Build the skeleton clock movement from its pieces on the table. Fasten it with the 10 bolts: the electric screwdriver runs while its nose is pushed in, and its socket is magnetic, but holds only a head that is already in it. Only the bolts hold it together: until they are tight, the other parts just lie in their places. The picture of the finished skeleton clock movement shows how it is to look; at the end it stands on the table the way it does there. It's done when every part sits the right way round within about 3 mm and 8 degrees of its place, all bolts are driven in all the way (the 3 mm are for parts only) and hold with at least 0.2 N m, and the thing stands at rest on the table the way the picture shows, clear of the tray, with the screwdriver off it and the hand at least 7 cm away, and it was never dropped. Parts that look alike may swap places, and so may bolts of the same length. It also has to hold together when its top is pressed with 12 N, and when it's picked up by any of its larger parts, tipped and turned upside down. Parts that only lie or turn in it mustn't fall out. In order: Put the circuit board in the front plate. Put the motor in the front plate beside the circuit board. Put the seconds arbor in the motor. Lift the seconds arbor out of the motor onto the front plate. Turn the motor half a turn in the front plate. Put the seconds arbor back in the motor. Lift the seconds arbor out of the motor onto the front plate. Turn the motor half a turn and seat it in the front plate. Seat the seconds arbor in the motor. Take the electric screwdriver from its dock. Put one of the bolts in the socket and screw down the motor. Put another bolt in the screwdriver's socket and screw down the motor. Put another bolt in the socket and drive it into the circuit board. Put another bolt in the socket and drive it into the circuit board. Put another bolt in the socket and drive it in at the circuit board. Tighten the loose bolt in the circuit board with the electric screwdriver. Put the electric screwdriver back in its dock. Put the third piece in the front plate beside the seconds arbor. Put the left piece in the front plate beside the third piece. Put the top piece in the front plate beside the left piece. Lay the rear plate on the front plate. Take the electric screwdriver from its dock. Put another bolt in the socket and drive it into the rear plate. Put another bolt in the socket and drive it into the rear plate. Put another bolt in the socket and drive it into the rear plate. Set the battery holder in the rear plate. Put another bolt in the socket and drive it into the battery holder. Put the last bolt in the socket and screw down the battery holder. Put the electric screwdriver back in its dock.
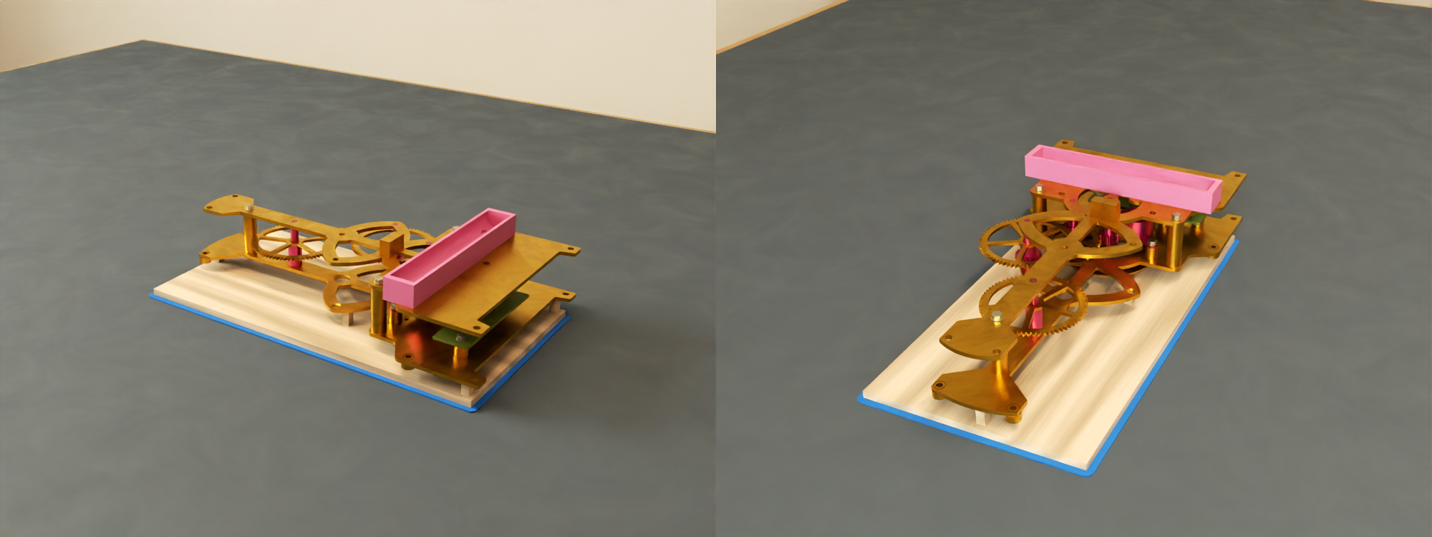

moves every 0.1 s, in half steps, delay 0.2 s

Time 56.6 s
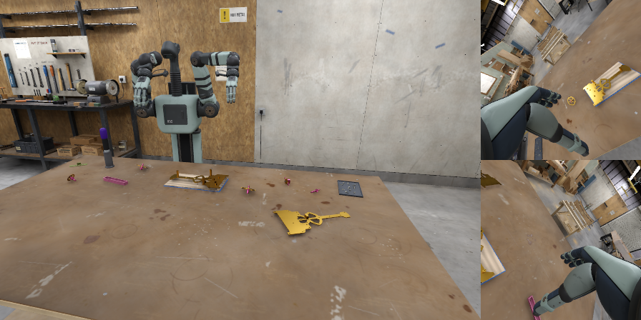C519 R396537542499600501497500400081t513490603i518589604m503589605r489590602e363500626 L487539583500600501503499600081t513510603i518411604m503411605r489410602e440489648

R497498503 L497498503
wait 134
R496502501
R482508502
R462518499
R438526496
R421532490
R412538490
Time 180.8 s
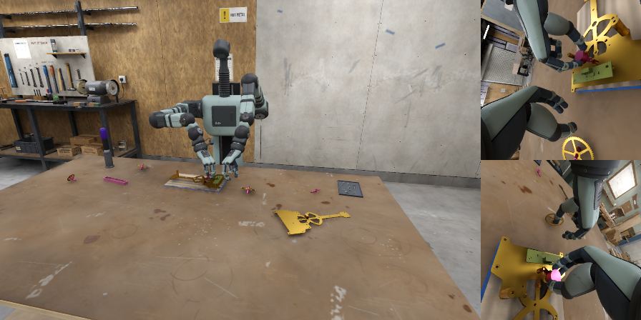C519 R464617526497600501560503420016t512524604i520552606m505554605r491537547e395563582 L491614515522595478578497563028t513481604i520441606m505440605r492466555e512518589

R500502503
R500504503500500497500
R500506503
hold
hold
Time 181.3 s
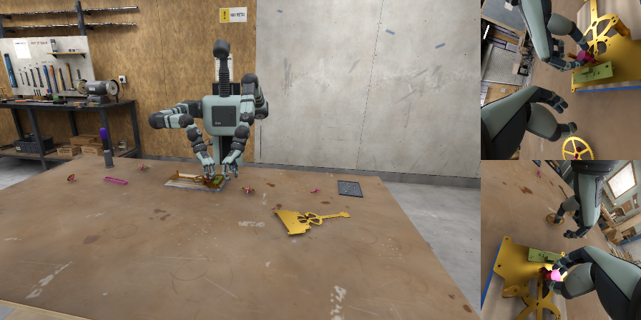C519 R464618527500600503561502420016t512524604i520552606m505554605r491537547e393564582 L491614515522595478578497563028t513481604i520441606m505440605r492466555e512518589

hold
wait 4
Rt502513496
hold
hold
hold
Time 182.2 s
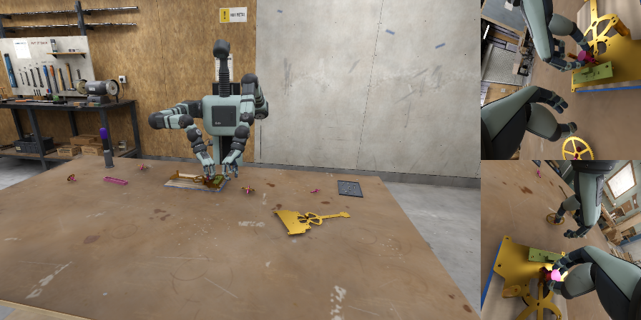C519 R464618527500600502560502420016t512524604i520552606m505554605r491537547e393564582 L491614515522595478578497563028t513481604i520441606m505440605r492466555e512518589

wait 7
Rt502514496
hold
hold
hold
hold
hold
Rt503513496
hold
hold
Rt501514496
hold
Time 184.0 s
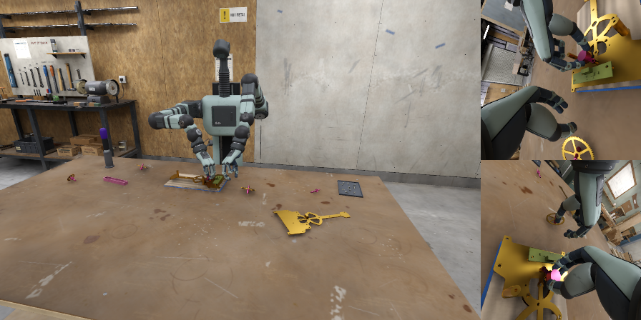C519 R464618527500600502560502420016t514524604i520552606m505554605r491537547e393564582 L491614515522595478578497563028t513481604i520441606m505440605r492466555e512518589

hold
hold
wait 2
R499496501
R499494501
R501492501
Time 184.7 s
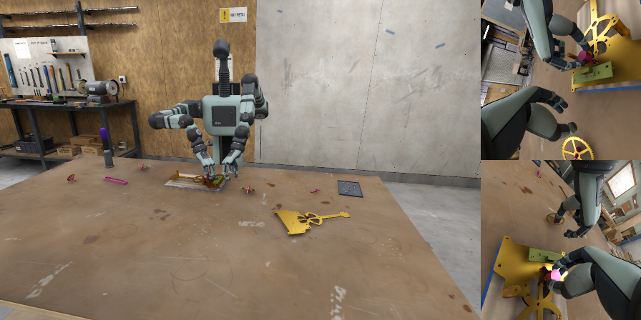C519 R464618527500600503560502420016t513524604i520552606m505554605r491537547e393564582 L491614515522595478578497563028t513481604i520441606m505440605r492466555e512518589

R501494501
hold
R499498501499502501500
hold
R501500501499504501500
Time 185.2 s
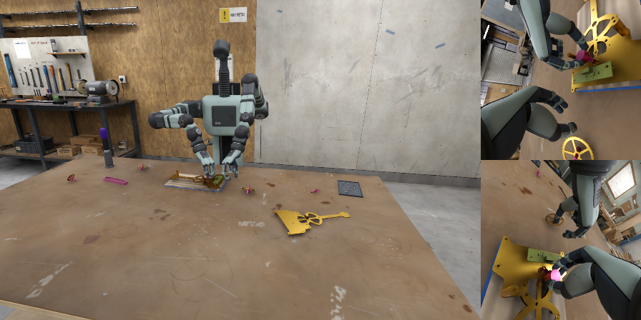C519 R464617526499600502560502420016t513524604i520552606m505554605r491537547e393563582 L491614515522595478578497563028t513481604i520441606m505440605r492466555e512518589

R501500501499504501500t501513496
R503500503499504501500
R501500501
R500502503
R499504501
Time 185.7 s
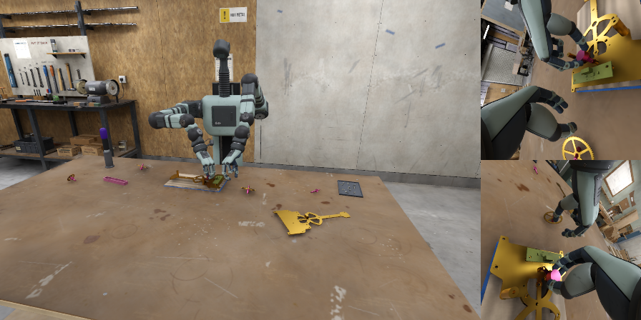C519 R464618526498600501557502418016t513524604i520552606m505554605r491537547e394563582 L491614515522595478578497563028t513481604i520441606m505440605r492466555e512518589

hold
hold
hold
hold
hold
hold
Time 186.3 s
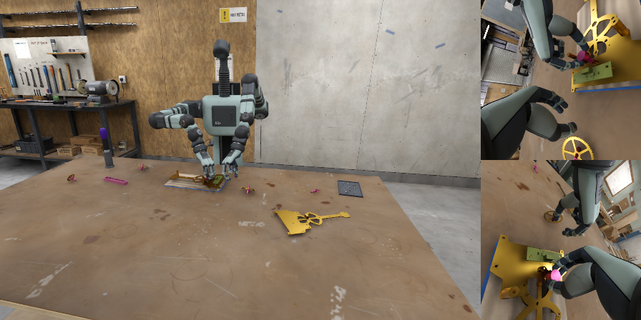C519 R464618526498600501557502418016t513524604i520552606m505554605r491537547e394564582 L491614515522595478578497563028t513481604i520441606m505440605r492466555e512518589

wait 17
Rm499494497
hold
hold
Rm500495498
hold
hold
hold
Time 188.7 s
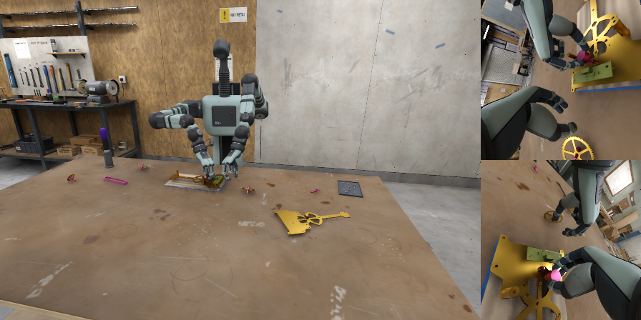C519 R464618526498600501557502418016t513524604i520552606m505553605r491537547e394564582 L491614515522595478578497563028t513481604i520441606m505440605r492466555e512518589

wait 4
R500498503t500513496
R501494504
hold
R503496503t501513496
hold
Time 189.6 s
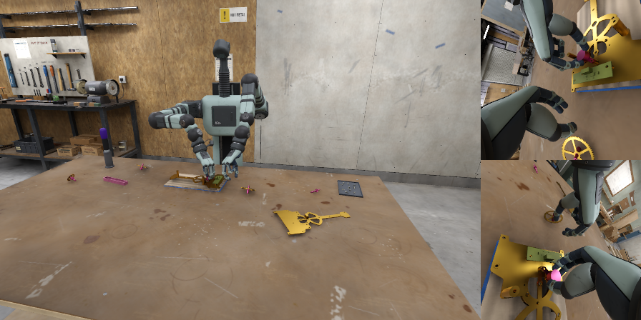C519 R464618526498600501557502418016t512524604i520552606m505554605r491537547e394563582 L491614515522595478578497563028t513481604i520441606m505440605r492466555e512518589

R503498503497498500500
R503498503497496500500
hold
R500500503499498501500
R500502503t502513496
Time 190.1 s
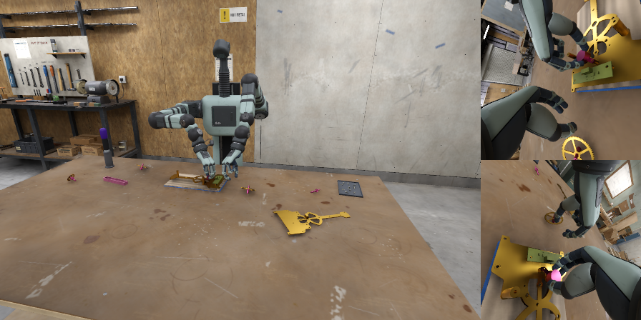C519 R464618527498600500559501419016t512524604i520552606m505554605r491537547e394563582 L491614515522595478578497563028t513481604i520441606m505440605r492466555e512518589

R501504501
R501504501
hold
hold
hold
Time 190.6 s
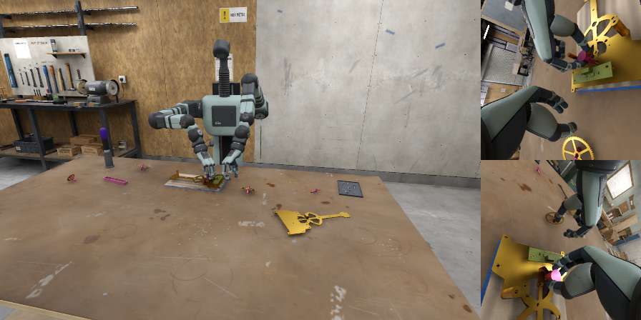C519 R464619527498600499559501420016t513524604i520552606m505554605r491537547e394564582 L491614515522595478578497563028t513481604i520441606m505440605r492466555e512518589

hold
hold
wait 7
Ri499491497
hold
hold
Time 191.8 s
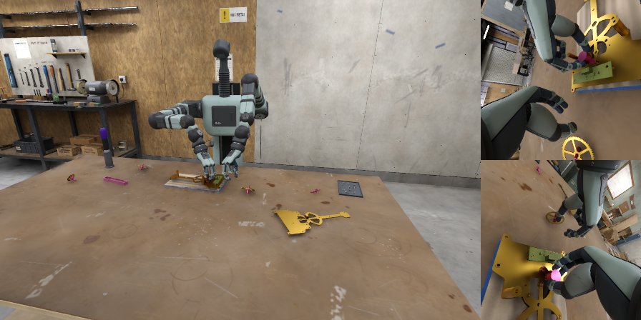C519 R464619527498600500559501420016t513524604i520552606m505554605r491537547e394564582 L491614515522595478578497563028t513481604i520441606m505440605r492466555e512518589

Ri498492497
hold
hold
hold
hold
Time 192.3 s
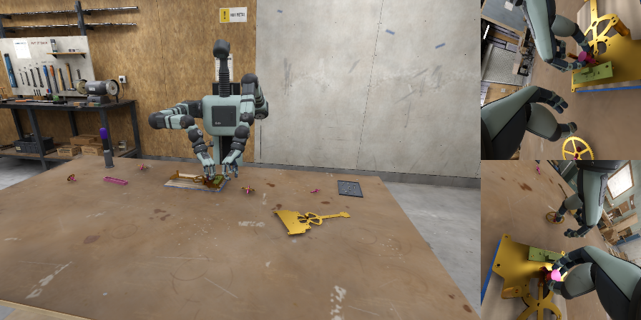C519 R464619527498600500559501420016t513524604i521552605m505554605r491537547e394564582 L491614515522595478578497563028t513481604i520441606m505440605r492466555e512518589

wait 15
Rt501507498i499496499m500497499
Rt499500500i500499500m500499500
Rt500499500i500501500m500501500
hold
Rt501500500i500501500m500501500
Rt500499500i500501500m500502500
Rt500496500i500505500m500505500
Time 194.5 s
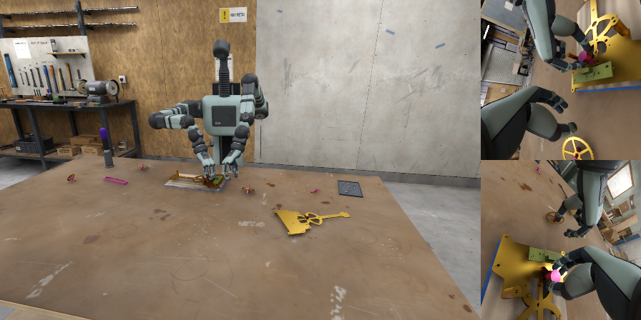C519 R464619527498600499559501420020t513522604i521554606m505555605r491537547e394564582 L491614515522595478578497563028t513481604i520441606m505440605r492466555e512518589

Ri500504500m500504500
Rt500498500i500504500m500502500r500499502
Ri499503500r500498505
Rr500498505
Rm501500500r500499505
Rr500499504
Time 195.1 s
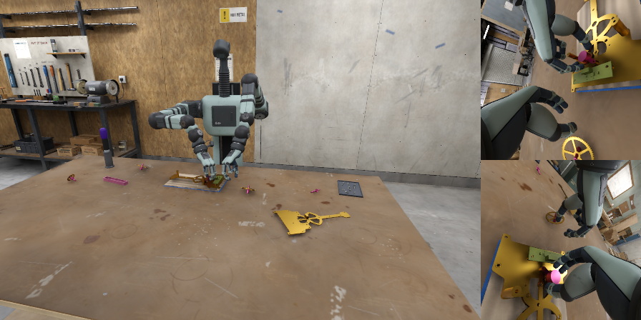C519 R464619527498600500559501420028t512519604i520559606m505559605r491535550e394564582 L491614515522595478578497563028t513481604i520441606m505440605r492466555e512518589

hold
Rr500500502
R501496501
R500484503e504502499
R500470503
